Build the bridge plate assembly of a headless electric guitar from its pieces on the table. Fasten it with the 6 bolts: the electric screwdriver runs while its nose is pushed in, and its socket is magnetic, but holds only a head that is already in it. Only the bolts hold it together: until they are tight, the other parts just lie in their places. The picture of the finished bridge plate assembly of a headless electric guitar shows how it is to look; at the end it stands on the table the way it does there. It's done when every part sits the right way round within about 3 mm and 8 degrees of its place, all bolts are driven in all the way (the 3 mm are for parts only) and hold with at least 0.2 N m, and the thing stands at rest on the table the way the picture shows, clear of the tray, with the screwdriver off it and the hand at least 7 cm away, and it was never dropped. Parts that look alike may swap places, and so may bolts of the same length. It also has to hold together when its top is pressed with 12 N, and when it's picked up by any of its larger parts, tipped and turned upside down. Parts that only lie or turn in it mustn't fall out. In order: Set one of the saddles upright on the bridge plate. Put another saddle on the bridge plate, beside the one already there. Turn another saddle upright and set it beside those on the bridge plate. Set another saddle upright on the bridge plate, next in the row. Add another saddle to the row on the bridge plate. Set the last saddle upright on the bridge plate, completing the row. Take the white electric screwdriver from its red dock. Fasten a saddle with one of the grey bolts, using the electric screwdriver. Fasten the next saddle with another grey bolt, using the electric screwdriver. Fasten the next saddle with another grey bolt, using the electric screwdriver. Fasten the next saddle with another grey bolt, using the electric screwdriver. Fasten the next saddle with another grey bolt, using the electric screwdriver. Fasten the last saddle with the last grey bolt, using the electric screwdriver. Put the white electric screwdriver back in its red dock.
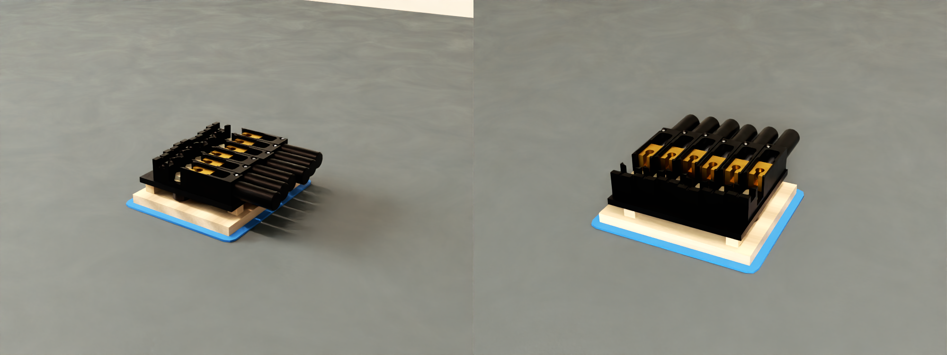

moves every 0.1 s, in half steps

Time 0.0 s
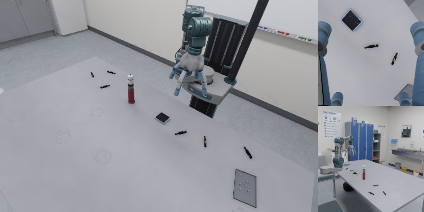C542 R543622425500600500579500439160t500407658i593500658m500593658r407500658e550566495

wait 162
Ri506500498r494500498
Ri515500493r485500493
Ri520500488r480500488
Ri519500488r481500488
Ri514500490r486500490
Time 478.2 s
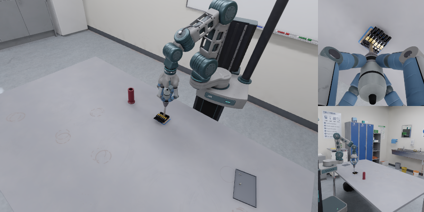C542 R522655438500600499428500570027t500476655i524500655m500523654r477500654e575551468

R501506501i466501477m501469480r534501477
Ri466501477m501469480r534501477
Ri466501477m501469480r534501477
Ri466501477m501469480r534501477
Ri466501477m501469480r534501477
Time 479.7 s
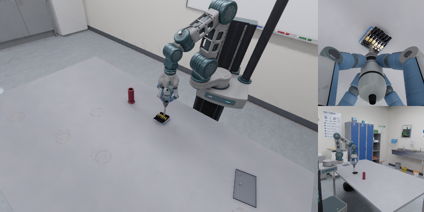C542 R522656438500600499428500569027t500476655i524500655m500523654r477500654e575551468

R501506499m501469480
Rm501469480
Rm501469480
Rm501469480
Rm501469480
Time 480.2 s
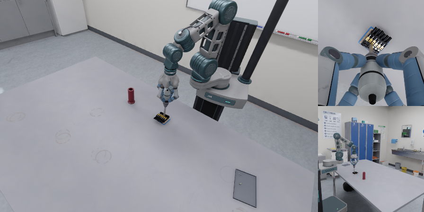C542 R522656438500600499428500570027t500476655i524500655m500523654r477500654e575551468

Rm501469480
Rm501469480
Rm501469480
Rm501469480
Rm501469480
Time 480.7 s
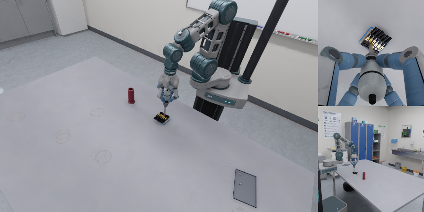C542 R522656438500600499428500570027t500476655i524500655m500523654r477500654e575551468

Rm501469480
Rm501469480
Rm501469480
Rm501469480
R501504501m501469480
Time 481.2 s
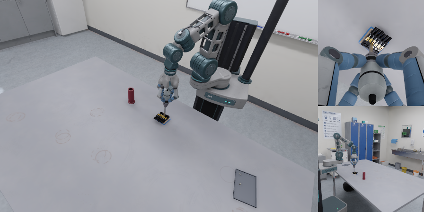C542 R522656438500600499428500570027t500476655i524500655m500523654r477500654e575551468

R500500503m501469480
R500498500m501469480
R500498500m501469480
R500498500m501469480
Rm501469480
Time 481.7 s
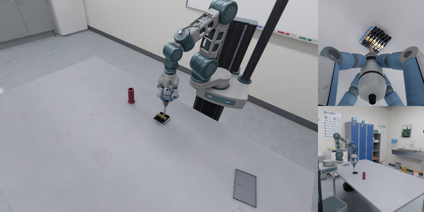C542 R522655438500600499428500570027t500476655i524500655m500523654r477500654e575551468

R500498500m501469480
R500496500m501469480
Rm501469480
R500494500m501469479
Rm501469479
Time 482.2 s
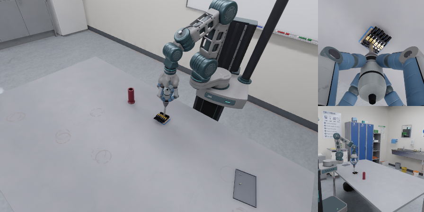C542 R522655438500600499428500570027t500476655i524500655m500523654r477500654e575551468

Rm501469480
R500496500m501469480
R500496500m501469480
R500494500m501469480
R501494499m501469480
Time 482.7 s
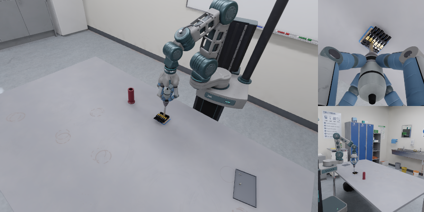C542 R522654438500600500428500570027t500476655i524500655m500523654r477500654e576551469

R501494499m501469480
Rm501469480
Rm501469480
Rm501469480
Rm501469480
Rm501469480
Rm501469480
Rm501469480
Rm501469480
Rm501469480
Rm501469480
Rm501469480
Rm501469480
Rm501469480
Rm501469480
Rm501469480
Rm501469480
Rm501469480
Rm501469480
Rm501469480
Rm501469480
Rm501469480
Rm501469480
Rm501469480
Rm501469480
Rm501469480
Rm501469480
Rm501469480
Rm501469480
Rm501469480
Rm501469480
Rm501469480
Ri466500478m501469480
Rm501469480
Rm501469480
Rm501469480
Rm501469480
Rm501469480
Rm501469480
Rm501469480
Rm501469480
Rm501469480
Rm501469480
Rm501469480
Rm501469480
Rm501469480
Rm501469480
Rm501469480
Rm501469480
Rm501469480
Rm501469480
Rm501469480
Rm501469480
Rm502469480
Rm502469480
Rm502469480
Rm502469480r534499478
Rm502469480r534499478
Ri466499478m502469480r534499478
Ri466499478m502469480
Ri466499478m502469480r534499478
Ri466499478m502469480r534499478
Ri466499478m502469480r534499478
Ri466499478m502469480r534499478
Ri466499478m502469480r534499478
Ri466499478m502469480r534499478
Ri466499478m502469480r534499478
Ri466499478m502469480r534499478
Ri466499478m502469480r534499478
Ri466499478m502469480r534499478
Ri466499478m502469480r534499478
Ri466499478m502469480r534499478
Ri466499478m502469480r534499478
Ri466499478m502469480r534499478
Ri466499478m502469480r534499478
Ri466499478m502469480r534499478
Ri466499478m502469480r534499478
R500496500i466499478m502469480r534499478
R500486500t500519490i466499478m502469480r534499478
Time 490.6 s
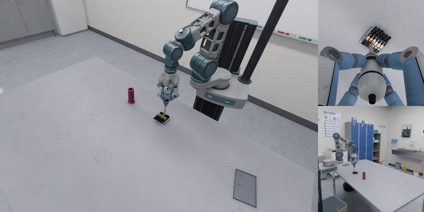C542 R522653438500600500428500570027t500476655i524500655m500523654r477500654e576551469

R505476494500492500500i466499478m502469480r534499478
R523470475500472500500i466499478m502469480r534499478
R541470453500452500500i466499478m502469480r534499478
R551476438500438500500i466499478m502469480r534499478
R555484434501430499500i466499478m502469480r534499478
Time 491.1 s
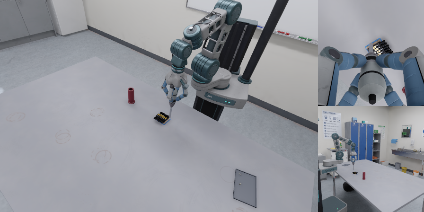C542 R531647428500600500407500538027t500476655i524500655m500523654r477500654e581552471

R558488434501428499500i466499478m502469480r534499478
R559490432500428500500i466499478m502469480r534499478
R559488432499428499500i466499478m502469480r534499478
R558488434499428499500i466499478m502469480r534499478
R558490434499430499500i466499478m502469480r534499478
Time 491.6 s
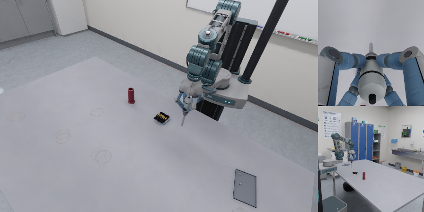C542 R547644410500600500404500471027t500476655i524500655m500523654r477500654e581552468

R558490434500430500500i466499478m502469480r534499478
R558492434500428500500i466499478m502469480r534499478
R557494435499428499500i466499478m502469480r534499478
R557496435499428499500i466499478m502469480r534499478
R555498434500430500500i466499478m502469480r534499478
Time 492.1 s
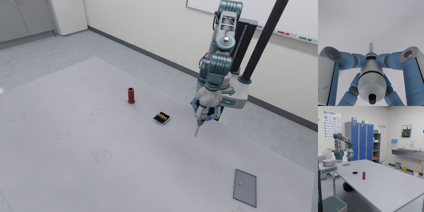C542 R563643392500600500443500418027t500476655i524500655m500523654r477500654e579551458

R557500433500430500500i466499478m502469480r534499478
R557500433500428500500i466499478m502469480r534499478
R557502433499428499500i466499478m502469480r534499478
R557504433499430499500i466499478m502469480r534499478
R557506433499430499500i466499478m502469480r534499478
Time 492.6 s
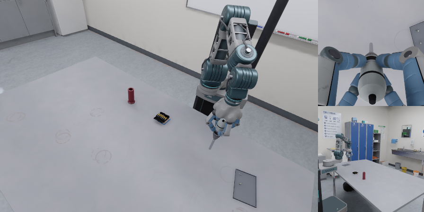C542 R578644374501600501506501400027t500476655i524500655m500523654r477500654e580551442

R558510434500428500500i466499478m502469480r534499478
R557512435499428501500i466499478m502469480r534499478
R558512434497428500500i466499478m502469480r534499478
R555512434499430499500i466499478m502469480r534499478
R555514434499430499500i466499478m502469480r534499478
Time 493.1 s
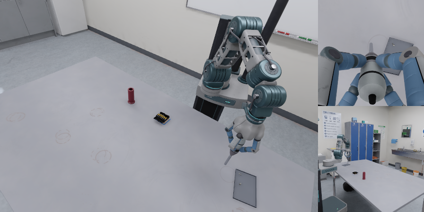C542 R593648356500600501567500425027t500476655i524500655m500523654r477500654e586556424

R557514433499428499500i466499478m502469480r534499478
R557512433497430500500i466499478m502469480r534499478
R553510437499434501500i466499478m502469480r534499478
R547508446499442501500i466499478m502469480r534499478
R532506462499458499500i466499478m502469480r534499478
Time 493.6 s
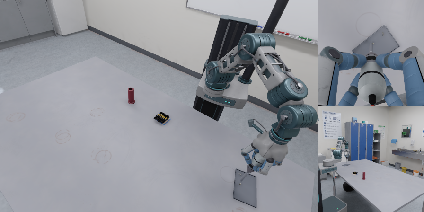C542 R607651340500600501597500476027t500476655i524500655m500523654r477500654e595565408

R517504478499474499500i466499478m502469480r534499478
R507500490i466499478m502469480r534499478
Ri466499478m502469480r534499478
Ri466499478m502469480r534499478
Ri466499478m502469480r534499478
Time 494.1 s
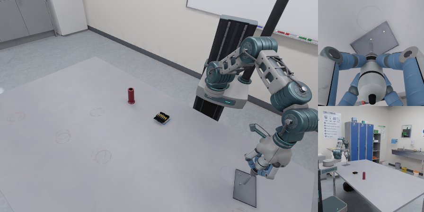C542 R609652338500600501599500484027t500476655i524500655m500523654r477500654e596567406

Ri466499478m502469480r534499478
Ri466499478m502469480r534499478
Ri466499478m502469480r534499478
Ri466499478m502469480r534499478
Ri466499478m502469480r534499478
Ri466499478m502469480r534499478
Ri466499478m502469480r534499478
Ri466499478m502469480r534499478
Ri466499478m502469480r534499478
Ri466499478m502469480r534499478
Ri466499478m502469480r534499478
Ri466499478m502469480r534499478
Ri466499478m502469480r534499478
Ri466499478m502469480r534499478
Ri466499478m502469480r534499478
Ri466499478m502469480r534499478
Ri466499478m502469480r534499478
Ri466499478m502469480r534499478
Ri466499478m502469480r534499478
Ri466498478m502469480r534499478
Ri466498478m502469480r534498478
Ri466498478m502469480r534498478
Ri466498478m502469480r534498478
Ri466498478m502469480r534498478
Ri466498478m502469480r534498478
Ri466498478m502469480r534498478
Ri466498478m502469480r534498478
R499498501500498500500i466498478m502469480r534498478
R497504506i466498478m502469480r534498478
R491516513500498500500i466498478m502469480r534498478
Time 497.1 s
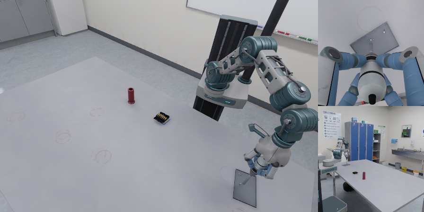C542 R608653339500600500599500484027t500476655i524500655m500523654r477500654e596567406

R491522513500498500500i466498478m502469480r534498478
R495518506i466498478m502469480r534498478
R500514503i466498478m502469480r534498478
R501510501i466498478m502469480r534498478
R500506497500512500500i466498478m502469480r534498478
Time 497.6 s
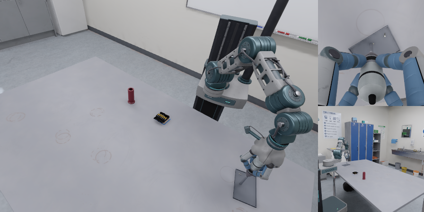C542 R607658340500600500599500484027t500476655i524500655m500523654r477500654e595567406

R502502489500532500500i466498478m502469480r534498478
R506502481500554500500i466498478m502469480r534498478
R510502474500570500500i466498478m502469480r534498478
R512502473500578500500i466498478m502469480r534498478
R510502471499582501500i466498478m502469480r534498478
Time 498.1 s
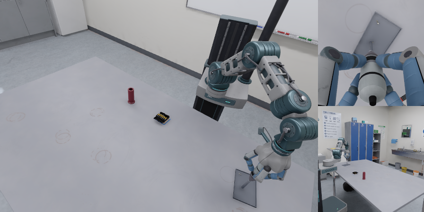C542 R609658335500600501579500439027t500477654i524500655m500523654r477500654e598569402

R510502471497582500500i466498478m502469480r534498478
R511502470499580499500i466498478m502469480r534498478
R511502470499580499500i466498478m502469480r534498478
R511502470500582500500i466498478m502469480r534498478
R510502468499582501500i466498478m502468480r534498478
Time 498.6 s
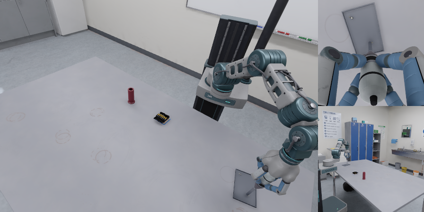C542 R612658327500600501507501400027t500477654i524500655m500523654r477500654e603574395

R509502470497580500500i466498478m502468480r534498478
R507502471497570500500i466498478m502468480r534498478
R507500474499554499500i466498478m502468479r534498478
R507500474499532499500i466498478m502468479r534498478
R505500480i466498478m502468479r534498478
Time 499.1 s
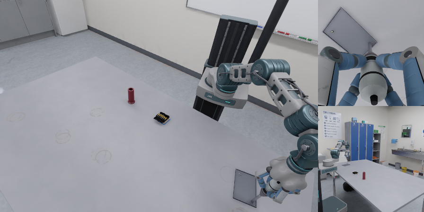C542 R614658320501600501459501409027t500477654i524500655m500523655r477500654e606580390

R502500489i466498478m502468479r534498478
R501498496i466498478m502468479r534498478
R500498497499500501500i466498478m502468479r534498478
R500496497i466498478m502468479r534498478
R500492500499500499500i466498478m502468479r534498478
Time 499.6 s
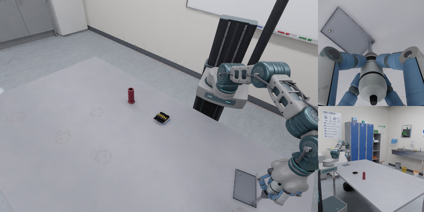C542 R614658318500600500459501409027t500477654i524500655m500523655r477500654e607582389

R496486504497500497500i466498478m502468479r534498478
R481486515491500492500i466498478m502468479r534498478e463464528
R469492531482498484500i466498478m502468479r534498478
R457498544476500475500t500518491i466498478m502468479r534498478
R457502547475500471500i466498478m502468479r534498478
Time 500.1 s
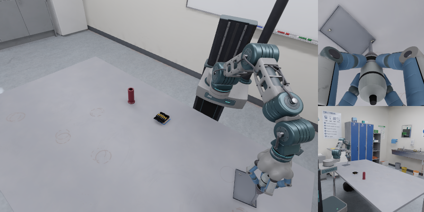C542 R608656325513598486459493409027t500477654i524500655m500523655r477500654e596570399

R461508545475500471500i466498478m502468479r534499478
R459512544476500473500i466498478m502468479r534499478
R458516543476500473500i466499478m502468479r534499478
R459520541476498473500i466499478m502468479r534499478
R461524540476498473500i466499478m502468479r534499478
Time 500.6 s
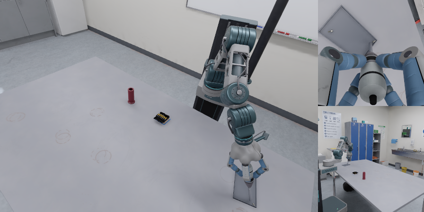C542 R598661335536587466456483412027t500477654i524500655m500523655r477500654e579562413

R462524538473500473500i466499478m502468479r534499478
R463528537473500473500i466499478m502468479r534499478
R466530537475500474500i466499478m502468479r534499478
R466534534476500473500i466499478m502468479r534499478
R467536532475500471500i466499477m502468478r534499477
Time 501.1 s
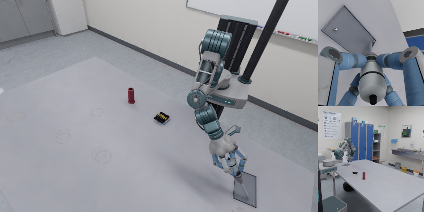C542 R591668343553568449452475416027t500477654i524500655m500523655r477500654e560568415

R470538530475500474500i466499477m502468478r534499477
R474536528476500475500i466499478m502468479r534499478
R480528522481500480500i466499478m502468479r534499478
R485518513487500488500i466499478m502468479r534499478
R493508507493500493500i466499478m502468479r534499478
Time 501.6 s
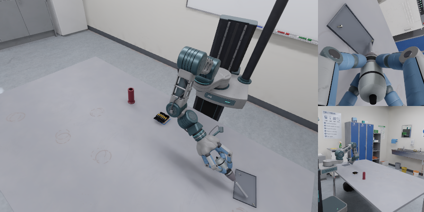C542 R585676349564546438446470422027t500477654i524500655m500523654r477500654e540585412

Ri466499478m502468479r534499478
R499500501i466499478m502468479r534499478
Ri466499477m502468478r534499477
Ri466499477m502468478r534499477
Ri466499478m502468479r534499478
Ri466499478m502468479r534499478
Ri466499477m502468478r534499477
Ri466499477m502468478r534499477
Ri466499477m502468478r534499477
Ri466499478m502468479r534499478
Ri466499478m502468479r534499478
Ri466498477m502468478r534499477
Ri466498477m502468478r534499477
Ri466498477m502468478r534499477
Ri466498477m502468478r534498477
Ri466498477m502468478r534498477
Ri466498477m502468478r534498477
Ri466498477m502468478r534498477
Ri466498477m502468478r534498477
Ri466498477m502468478r534498477
Ri466498477m502468478r534498477
Ri466498477m502468478r534498477
Ri466498477m502468478r534498477
Ri466498477m502468478r534498477
Ri466498477m502468478r534498477
Ri466498477m502468478r534498477
Ri466498477m502468478r534498477
Ri466498477m502468478r534498477
Ri466498477m502468478r534498477
R503492497506504500500i466498477m502468478r534498477
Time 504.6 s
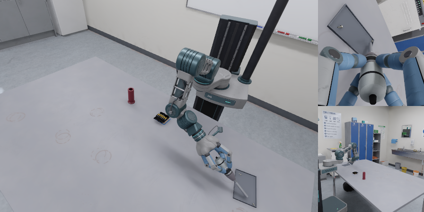C542 R585676349564545438446470422027t500477654i524500655m500522654r477500654e539587412

R507482493517508499500i466498477m502468478r534498477
R514470485528512502500i466498477m502468478r534498477
R519460479538516503500i466498477m502468478r534498477
R525456476541520503500i466498477m502468478r534498477
R526456475543522504500i466498477m502468478r534498477
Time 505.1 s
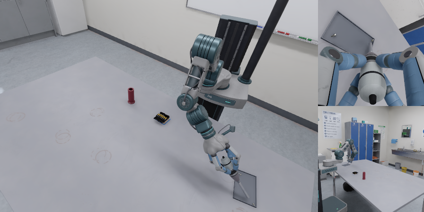C542 R588670345558559444438488423027t500477654i524500655m500522654r477500654e554571414

R527460473543524504500i466498477m502468478r534498477
R527460471541526505500i466498477m502468478r534498477
R528462469540528507500i466498477m502468478r534498477
R530464468537530510500i466498477m502468478r534498477
R531468466536532511500i466498477m502468478r534498477
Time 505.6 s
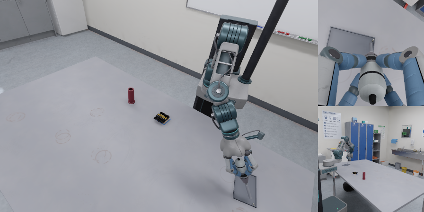C542 R596660338541582461420513442027t500477655i524500655m500522654r477500654e575561416

R533470465536532511500i466498477m502468478r534498477
R533474465534532513500i466498477m502468478r534498477
R534476463533534514500i466498477m502468478r534498477
R535478462530534517500i466498477m502468478r534498477
R535480462529534519500i466498477m502468478r534498477
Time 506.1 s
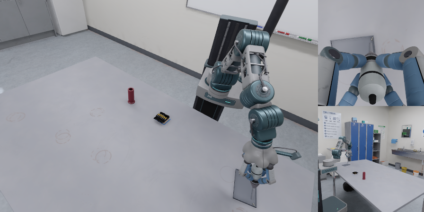C542 R604654329521596480405515473027t500477655i524500655m500522654r477500654e591563407

R537482463526536519500i466498477m502468478r534498477
R537486463526536519500i466498477m502468478r534498477
R531490469522532517500i466498477m502468478r534498477
R526496475516524515500i466498477m502468478r534498477
R515496487509514511500i466498477m502468478r534498477
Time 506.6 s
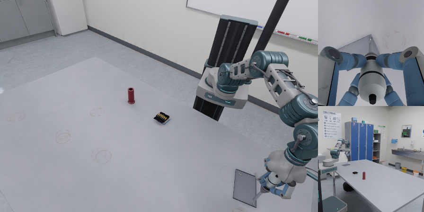C542 R612651321503600499400503504027t500477654i524500655m500522654r477500654e605576393

R507498495503506506500i466498477m502468478r534498477
Ri466498477m502468478r534498477
Ri466498477m502468478r534498477
Ri466498477m502468478r534498477
Ri466498477m502468478r534498477
Ri466498477m502468478r534498477
Ri466498477m502468478r534498477
Ri466498477m502468478r534498477
Ri466498477m502468478r534498477
Ri466498477m502468478r534498477
Ri466498477m502468478r534498477
Ri466498477m502468478r534498477
Ri466498477m502468478r534498477
Ri466498477m502468478r534498477
Ri466498477m502468478r534498477
Ri466498477m502468478r534498477
Ri466498477m502468478r534498477
Ri466498477m502468478r534498477
Ri466498477m502468478r534498477
Ri466498477m502468478r534498477
Ri466498477m502468478r534498477
Ri466498477m502468478r534498477
Ri466498477m502468478r534498477
Ri466498477m502468478r534498477
Ri466498477m502468478r534498477
Ri466498477m502468478r534498477
Ri466498477m502468478r534498477
Ri466498477m502468478r534498477
Ri466498477m502468478r534498477
Ri466498477m502468478r534498477
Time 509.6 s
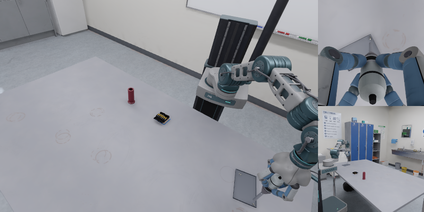C542 R613651320500600500400500507027t500477654i524500655m500522654r477500654e607577392

R500498500500498500500i466498477m502468478r534498477
R500498500500488500500i466498477m502468478r534498477
R500500500500474500500i466498477m502468478r534498477
R501500499500456500500i466498477m502468478r534498477
R501500499500440500500i466498477m502468478r534498477
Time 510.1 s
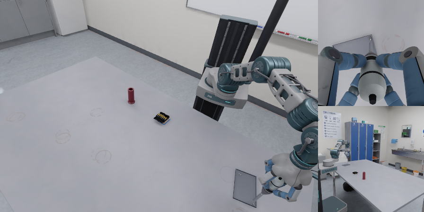C542 R613651320500600500402500482027t500477654i524500655m500522654r477500654e607578391

R503502497500434500500i466498477m502468478r534498477
R504502498500434500500i466498477m502468478r534498477
R503502500500434500500i466498477m502468478r534498477
R503502500500434500500i466498477m502468478r534498477
R501502499500434500500i466498477m502468478r534498477
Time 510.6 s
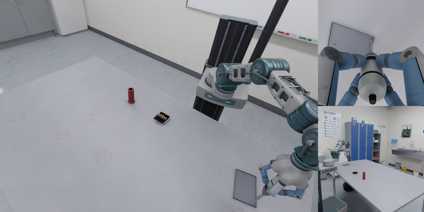C542 R614653319500600500430500428027t500477654i524500655m500522654r477500654e606579391

R504504498500432500500i466498477m502468478r534498477
R504504498500432500500i466498477m502468478r534498477
R503504500500436500500i466498477m502468478r534498477
R500510500500448500500i466498477m502468478r534498477
R503516500500462500500i466498477m502468478r534498477
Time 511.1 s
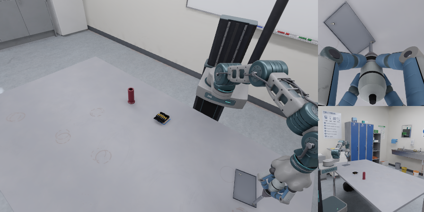C542 R614655319500600500479500402027t500477654i524500655m500522654r477500654e605581390

R500514500500480500500i466498477m502468478r534498477
R499508501i466498477m502468478r534498477
R502502504i466498477m502468478r534498477
R503498506i466498477m502468478r534498477
R503498506t500517492i466498477m502468478r534498477
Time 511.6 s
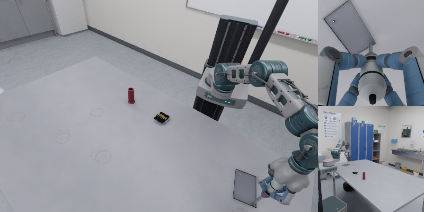C542 R615657320500600500485500401027t500477655i524500655m500522654r477500654e605581390

R502498507i466498477m502468478r534498477
R502500504i466498477m502468478r534498477
R499502501500504500500i466498477m502468478r534498477
R494502500501530499500i466498477m502468478r534498477
R490502499501552499500i466498477m502468478r534498477
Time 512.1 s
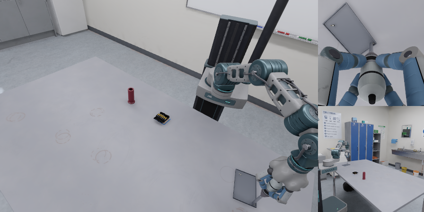C542 R615657320500600500476500403027t500476655i524500655m500522654r477500654e605580390

R495500493500540500500i466498477m502468478r534498477
R501500487i466498477m502468478r534498477
R502500489i466498477m502468478r534498477
R500498492i466498477m502468478r534498477
Ri466498477m502468478r534498477
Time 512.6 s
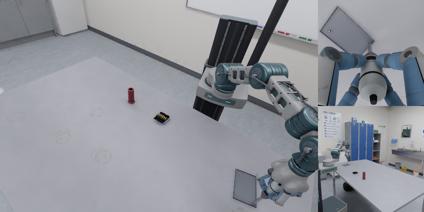C542 R614657318500600501459501409027t500477655i524500655m500522654r477500654e606583389

Ri466498477m502468478r534498477
R499496499i466498477m502468478r534498477
R497494497i466498477m502468478r534498477
R497490500i466498477m502468478r534498477
R495486509497500497500i466498477m502468478r534498477
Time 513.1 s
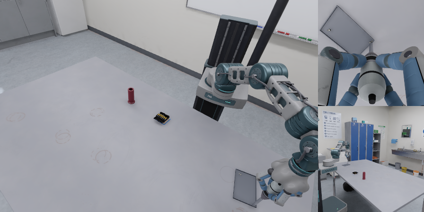C542 R614657318500600500459500409027t500476655i524500655m500522654r477500654e606583389

R481488523488500489500i466498477m502468478r534498477e452450540
R463492537478500480500i466498477m502468478r534498477
R454498547475500474500i466498477m502468478r534498477
R458506548475500471500i466498477m502468478r534498477
R461512545475500471500i466498477m502468478r534498477
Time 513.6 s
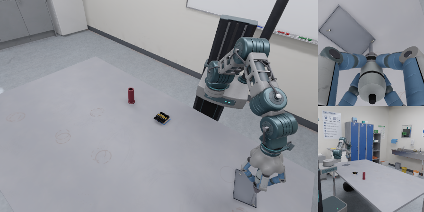C542 R606657326517597483459491409026t500477655i524500655m500522654r477500654e589568404

R457514544475500471500i466498477m502468478r534498477
R458516543476500473500i466498477m502468478r534498477
R462520541476500473500i466498477m502468478r534498477
R463524540476498473500i466498477m502468478r534498477
R462528538473498473500i466498477m502468478r534498477
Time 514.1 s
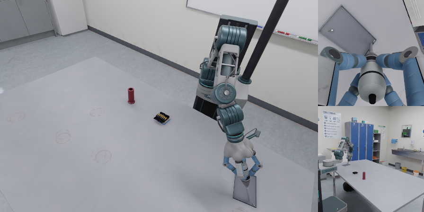C542 R596663337542582460455480413026t500477655i524500655m500522654r477500654e572563416

R463532537473500473500i466498477m502468478r534498477
R466532537475500474500i466498477m502468478r534498477
R467534535476500473500i466498477m502468478r534498477
R467536532475500471500i466498477m502468478r534498477
R471536528475500474500i466498477m502468478r534498477
